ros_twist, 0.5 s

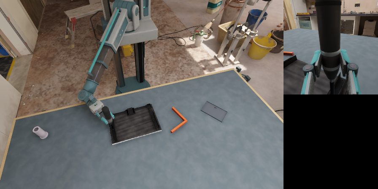R 724 -264 159, 86 51 1, 51 -86 0, 34. Base. Camera 1177 -179 909, -59 14 -79, 27 96 -3

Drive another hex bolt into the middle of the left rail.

twist: {linear: {x: -0.001, y: 0.004, z: -0.015}, angular: {x: 0.00, y: 0.00, z: 0.00}}
gripper: {position: 0.000}
cmd_vel: {linear: {x: 0.000, y: 0.000}, angular: {z: 0.000}}
